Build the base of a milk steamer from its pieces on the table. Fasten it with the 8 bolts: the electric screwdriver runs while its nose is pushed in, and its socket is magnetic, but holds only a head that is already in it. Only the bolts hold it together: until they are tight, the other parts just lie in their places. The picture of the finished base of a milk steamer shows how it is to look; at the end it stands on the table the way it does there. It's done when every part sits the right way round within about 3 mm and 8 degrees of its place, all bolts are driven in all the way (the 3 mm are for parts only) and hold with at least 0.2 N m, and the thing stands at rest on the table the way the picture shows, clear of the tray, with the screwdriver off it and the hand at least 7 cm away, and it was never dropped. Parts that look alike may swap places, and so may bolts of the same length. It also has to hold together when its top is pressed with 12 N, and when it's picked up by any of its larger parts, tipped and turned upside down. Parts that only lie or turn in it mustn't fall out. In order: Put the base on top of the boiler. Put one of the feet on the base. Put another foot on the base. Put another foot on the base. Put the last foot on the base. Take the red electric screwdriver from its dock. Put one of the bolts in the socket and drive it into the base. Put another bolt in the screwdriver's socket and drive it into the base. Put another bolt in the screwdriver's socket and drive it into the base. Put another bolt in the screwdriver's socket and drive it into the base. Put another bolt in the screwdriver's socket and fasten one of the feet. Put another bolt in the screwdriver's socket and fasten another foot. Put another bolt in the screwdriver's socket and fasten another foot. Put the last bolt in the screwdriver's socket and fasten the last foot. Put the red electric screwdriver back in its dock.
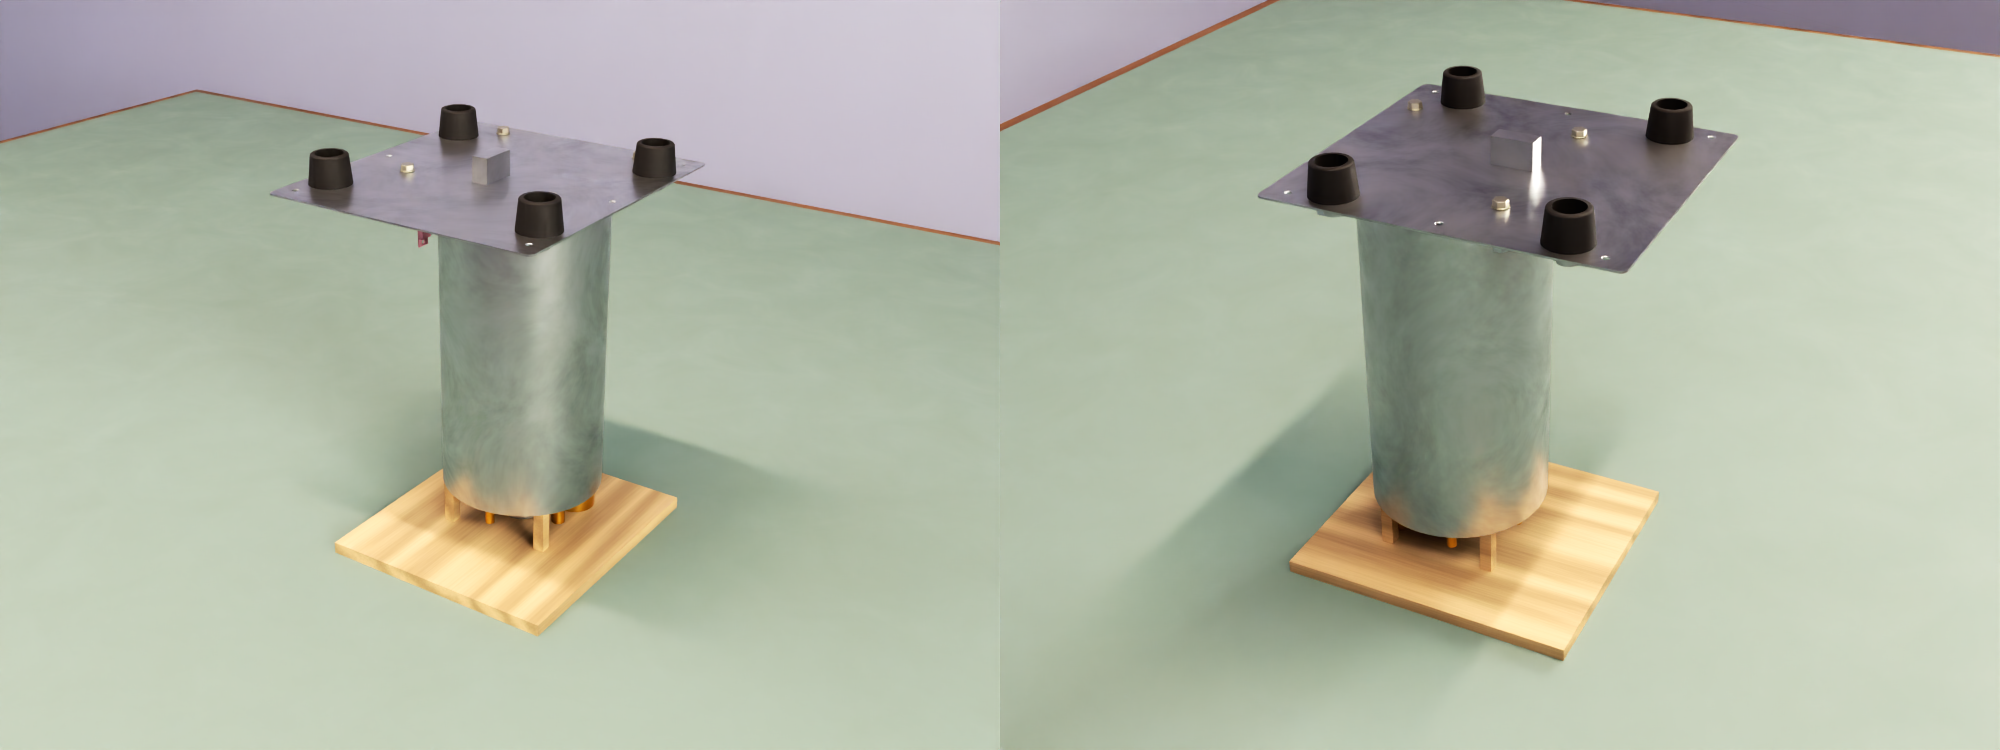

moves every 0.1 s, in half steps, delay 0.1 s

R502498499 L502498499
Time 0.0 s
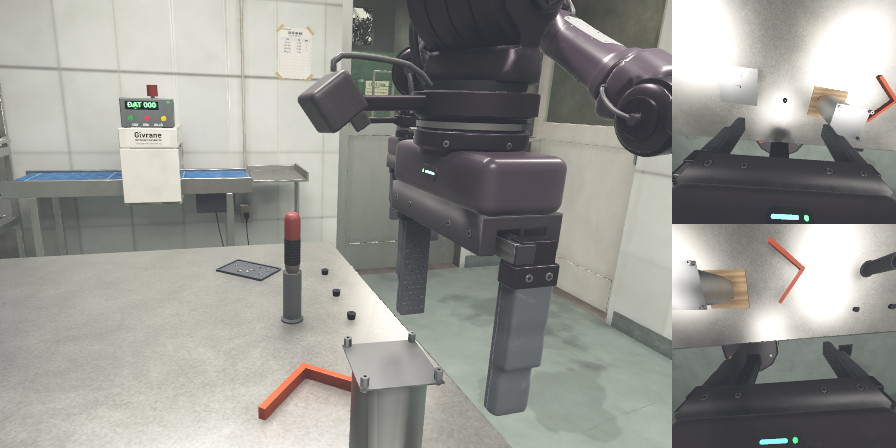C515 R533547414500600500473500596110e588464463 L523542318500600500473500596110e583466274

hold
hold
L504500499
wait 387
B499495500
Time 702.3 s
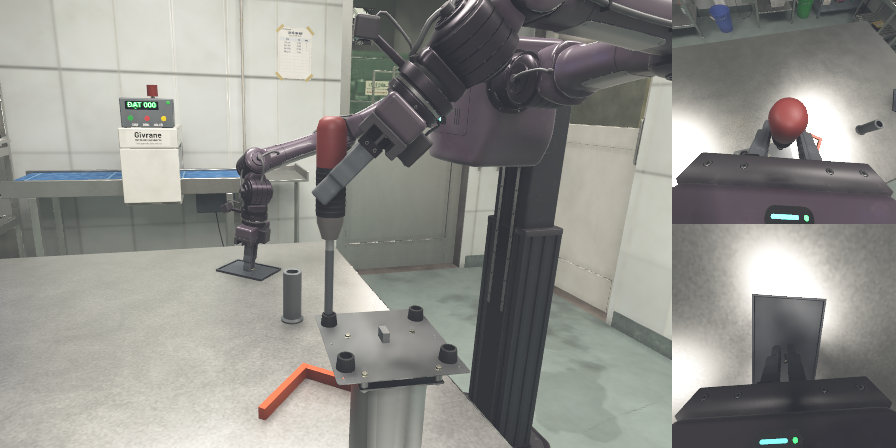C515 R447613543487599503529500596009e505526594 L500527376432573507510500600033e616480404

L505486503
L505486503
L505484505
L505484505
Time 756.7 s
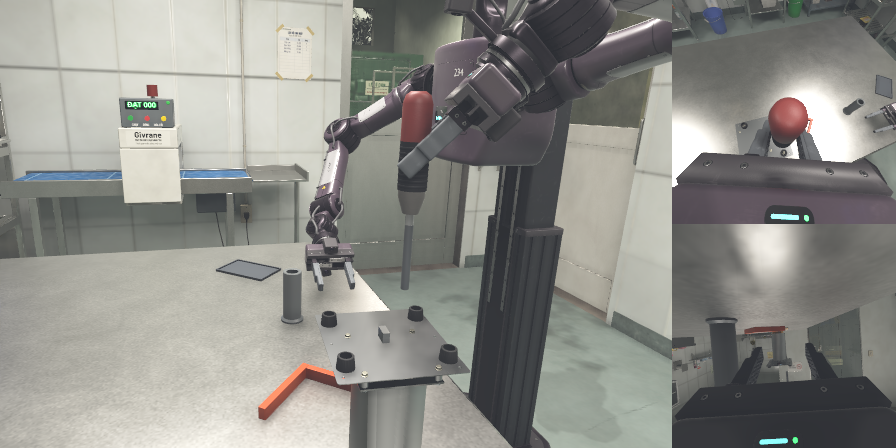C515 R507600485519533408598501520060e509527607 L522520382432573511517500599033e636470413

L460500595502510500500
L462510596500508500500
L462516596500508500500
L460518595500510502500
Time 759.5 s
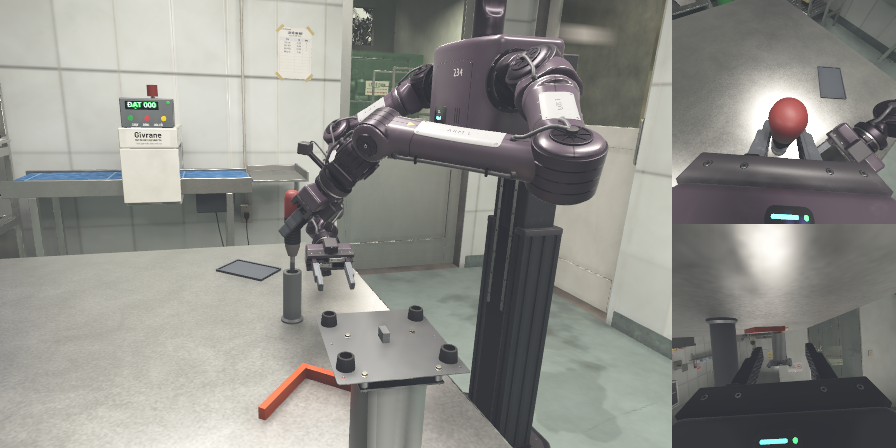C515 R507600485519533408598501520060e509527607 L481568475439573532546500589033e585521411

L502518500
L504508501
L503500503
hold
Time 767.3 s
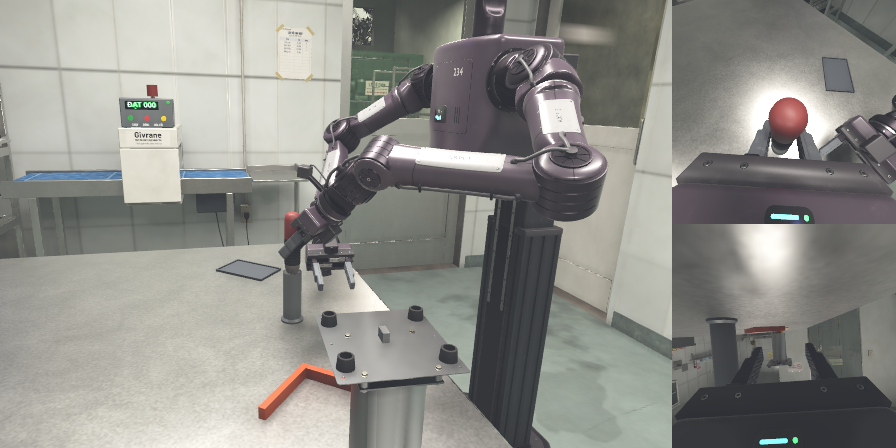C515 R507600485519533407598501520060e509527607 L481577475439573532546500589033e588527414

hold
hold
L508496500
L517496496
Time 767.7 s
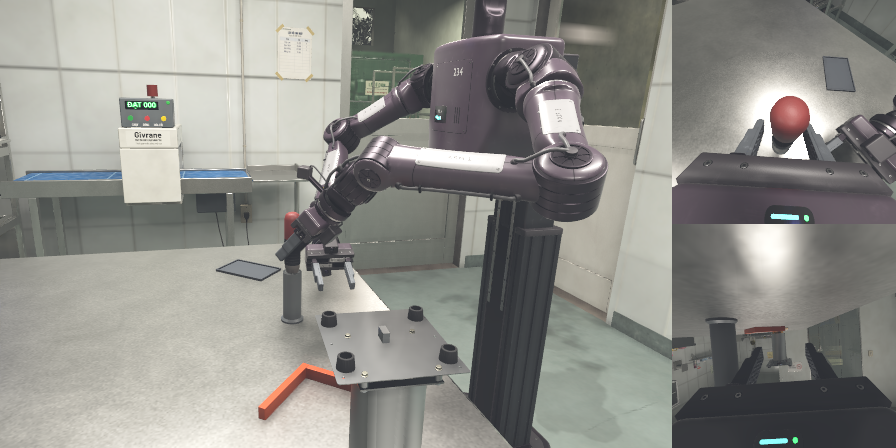C515 R507600485519533408598501520060e509527607 L481578475440573531546500589055e588527414

L532498485
L547500475
L555500470
L554498472
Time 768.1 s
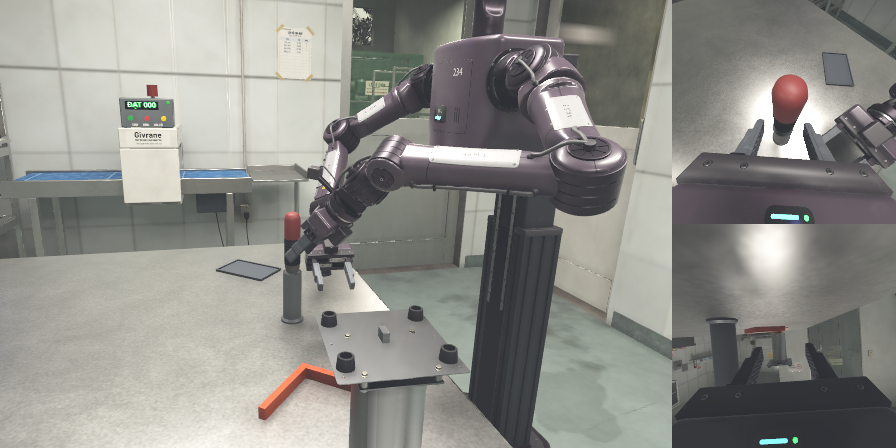C515 R507600485519533408598501520060e509527607 L487578471440573531546500589055e594524411

L544498480
L530498487
L516498494
L506498499
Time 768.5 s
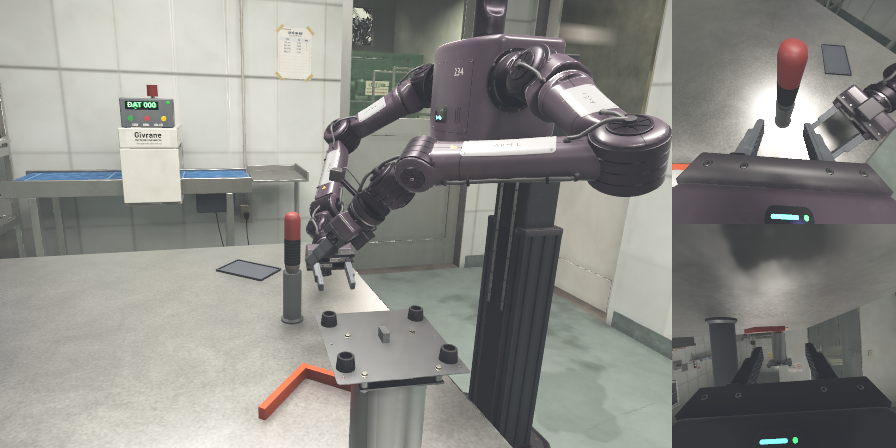C515 R507600485519533408598501520060e509527607 L497577466439573531546500589055e604516407

hold
hold
hold
hold
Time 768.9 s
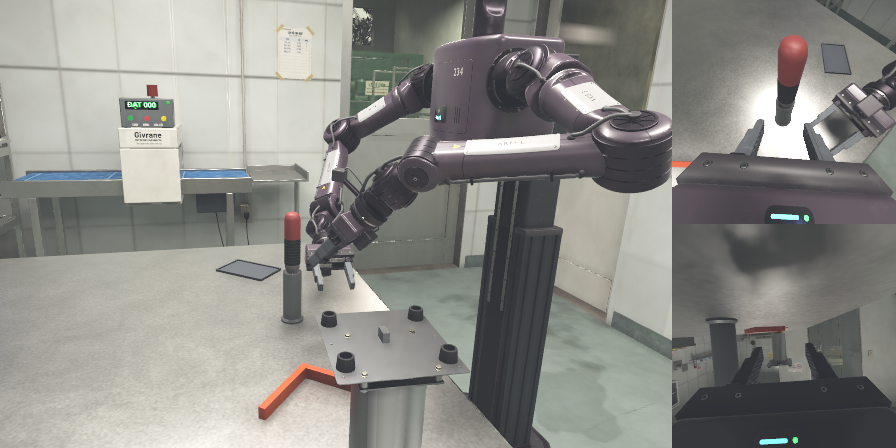C515 R507600485519533408598501520060e509527607 L497577466439573532546500589055e604515407

hold
hold
hold
hold
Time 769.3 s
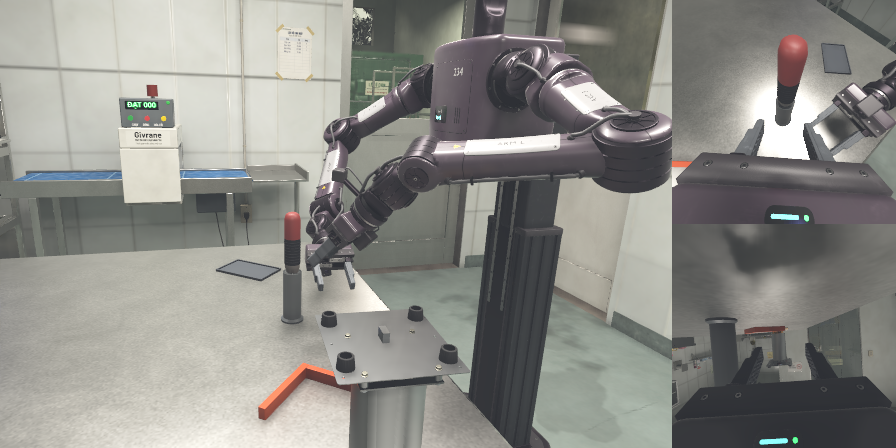C515 R507600485519533408598501520060e509527607 L497577466439573531546500589055e604515407

done
